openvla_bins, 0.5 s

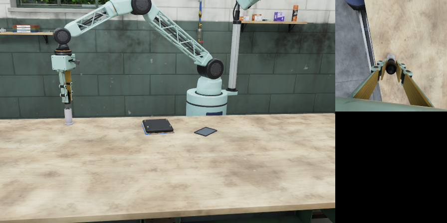R -570 -80 1672, -2 96 29, -15 29 -95, 33. Base. Camera 580, 2 -96 -29

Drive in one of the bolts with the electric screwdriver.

132 69 110 128 128 128 29 128 128 128
